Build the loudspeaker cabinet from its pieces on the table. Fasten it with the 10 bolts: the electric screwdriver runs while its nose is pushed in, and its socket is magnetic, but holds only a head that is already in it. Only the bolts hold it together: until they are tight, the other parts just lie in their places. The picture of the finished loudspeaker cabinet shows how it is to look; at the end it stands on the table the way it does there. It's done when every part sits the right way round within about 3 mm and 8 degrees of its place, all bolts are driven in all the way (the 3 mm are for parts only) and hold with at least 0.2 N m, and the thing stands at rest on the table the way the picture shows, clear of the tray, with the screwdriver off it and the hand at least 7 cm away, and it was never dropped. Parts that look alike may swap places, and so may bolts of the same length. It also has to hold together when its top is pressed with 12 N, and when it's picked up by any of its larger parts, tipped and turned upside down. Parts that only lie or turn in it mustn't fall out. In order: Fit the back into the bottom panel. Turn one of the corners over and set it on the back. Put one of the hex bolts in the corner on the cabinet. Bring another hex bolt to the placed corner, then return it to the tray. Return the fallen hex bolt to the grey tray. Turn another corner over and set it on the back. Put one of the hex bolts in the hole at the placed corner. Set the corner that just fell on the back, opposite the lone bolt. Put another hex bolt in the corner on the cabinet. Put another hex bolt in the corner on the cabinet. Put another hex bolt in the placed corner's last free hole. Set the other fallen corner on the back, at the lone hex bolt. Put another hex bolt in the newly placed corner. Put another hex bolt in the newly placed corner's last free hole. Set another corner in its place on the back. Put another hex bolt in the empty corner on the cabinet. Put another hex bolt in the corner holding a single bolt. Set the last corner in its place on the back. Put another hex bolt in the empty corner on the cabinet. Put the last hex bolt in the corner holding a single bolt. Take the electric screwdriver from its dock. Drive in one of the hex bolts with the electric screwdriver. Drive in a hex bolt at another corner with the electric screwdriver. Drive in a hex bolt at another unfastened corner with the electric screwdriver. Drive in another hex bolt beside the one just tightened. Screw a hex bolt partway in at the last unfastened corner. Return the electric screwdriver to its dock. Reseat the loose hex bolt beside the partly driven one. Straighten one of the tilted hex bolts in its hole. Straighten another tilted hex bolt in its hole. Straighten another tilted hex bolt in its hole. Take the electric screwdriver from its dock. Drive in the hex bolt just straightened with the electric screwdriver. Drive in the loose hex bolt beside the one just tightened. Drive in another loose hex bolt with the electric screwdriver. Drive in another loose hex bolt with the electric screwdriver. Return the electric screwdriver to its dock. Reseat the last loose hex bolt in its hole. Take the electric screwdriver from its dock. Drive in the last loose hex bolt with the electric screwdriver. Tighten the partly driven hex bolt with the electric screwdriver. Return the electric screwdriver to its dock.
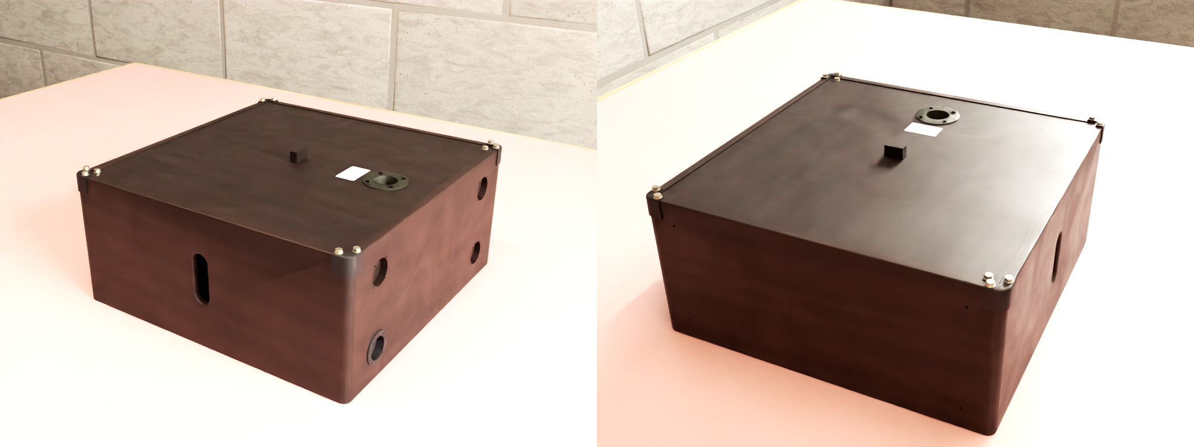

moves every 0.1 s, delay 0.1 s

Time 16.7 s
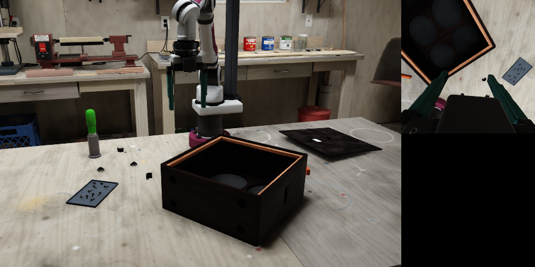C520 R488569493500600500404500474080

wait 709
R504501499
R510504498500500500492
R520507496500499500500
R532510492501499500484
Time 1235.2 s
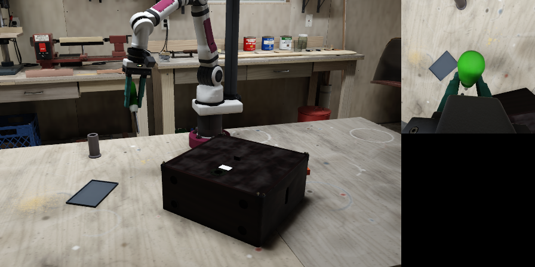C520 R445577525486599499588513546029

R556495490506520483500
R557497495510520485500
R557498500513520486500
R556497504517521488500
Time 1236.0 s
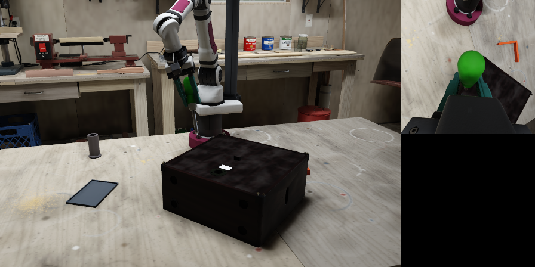C520 R493574524529591529595475483029

R546500522530517504500
R538501519526513506500
R527502515519509505500
R515503509512505503500
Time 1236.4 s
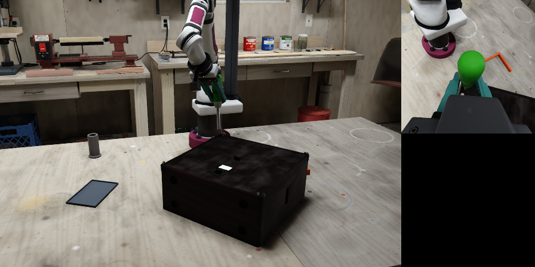C520 R513573533535576555589492455029

R505504505
R501502502502501501500
hold
hold
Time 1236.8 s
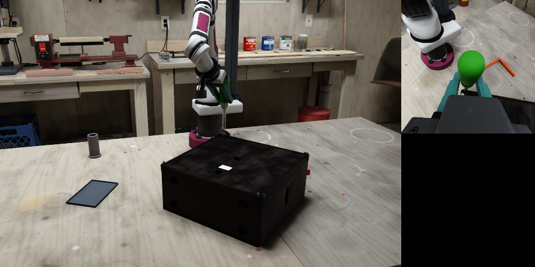C520 R517574535535571561587499451029

R499500500
hold
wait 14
R500500500
R500501500
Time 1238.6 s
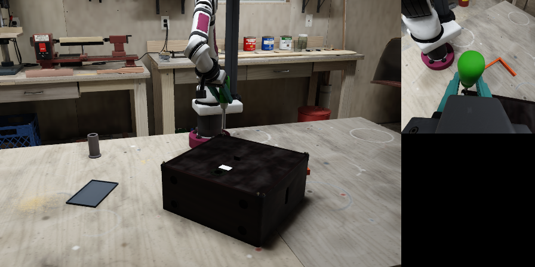C520 R517574535535571561587500450029

R500503499
R500504499
R499504499
R500504499
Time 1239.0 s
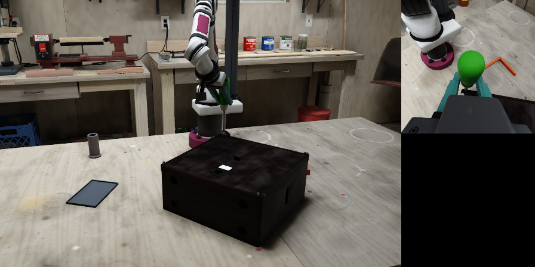C520 R517576535535571561587500450029

R500503500
R500503500
hold
R500502499
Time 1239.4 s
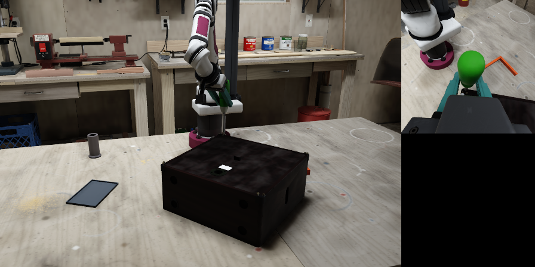C520 R517577535535571562587500450029

hold
R499502500
R499502501
R500503501
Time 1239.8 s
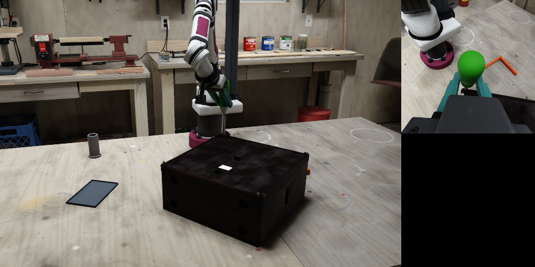C520 R517578535535570562587500450029

hold
hold
R500503500
hold
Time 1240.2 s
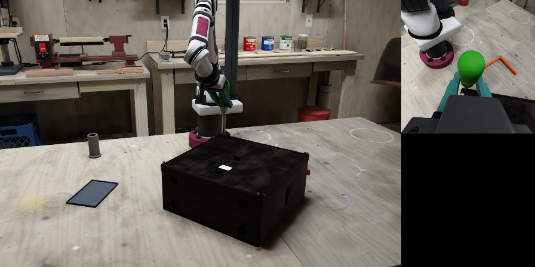C520 R517578535535571561587500450029

hold
R501502500
hold
R500502500
